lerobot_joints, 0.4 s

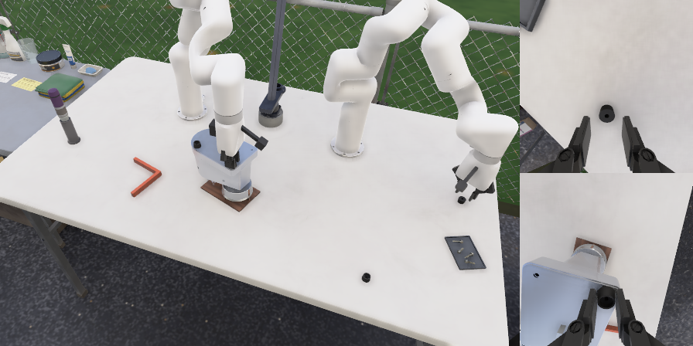R joints 79 24 -46 94 18 69 -61, 482 41 222, 0 0 -100, 100 0 0, 24. L joints -23 16 -47 134 20 36 -115, 207 743 60, 0 0 -100, -50 -87 0, 39. Camera 1255 409 1010, -66 -24 -71, -34 94 0
{"right_j1.pos": 79.0, "right_j2.pos": 24.0, "right_j3.pos": -45.7, "right_j4.pos": 94.5, "right_j5.pos": 18.4, "right_j6.pos": 69.2, "right_j7.pos": -60.6, "right_grip.pos": 27, "left_j1.pos": -23.1, "left_j2.pos": 15.8, "left_j3.pos": -46.8, "left_j4.pos": 134.3, "left_j5.pos": 19.6, "left_j6.pos": 36.3, "left_j7.pos": -114.9, "left_grip.pos": 44}

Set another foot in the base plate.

{"right_j1.pos": 79.0, "right_j2.pos": 24.0, "right_j3.pos": -45.7, "right_j4.pos": 94.5, "right_j5.pos": 18.4, "right_j6.pos": 69.2, "right_j7.pos": -60.6, "right_grip.pos": 27, "left_j1.pos": -25.9, "left_j2.pos": 19.1, "left_j3.pos": -43.7, "left_j4.pos": 134.6, "left_j5.pos": 23.9, "left_j6.pos": 33.7, "left_j7.pos": -118.3, "left_grip.pos": 38}
